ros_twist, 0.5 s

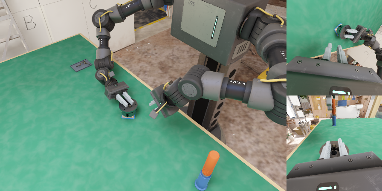R 508 -42 83, -2 99 -12, 98 4 19, 24. L 487 115 178, 0 -57 -82, 0 -82 57, 18. Base. Camera 885 548 827, -44 -56 -71, -78 62 0

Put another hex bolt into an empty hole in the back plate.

right_twist: {linear: {x: 0.001, y: -0.016, z: 0.010}, angular: {x: -0.01, y: 0.02, z: -0.01}}
right_gripper: {position: 0.017}
left_twist: {linear: {x: 0.000, y: 0.000, z: 0.000}, angular: {x: 0.00, y: 0.00, z: 0.00}}
left_gripper: {position: 0.018}
cmd_vel: {linear: {x: 0.000, y: 0.000}, angular: {z: 0.000}}
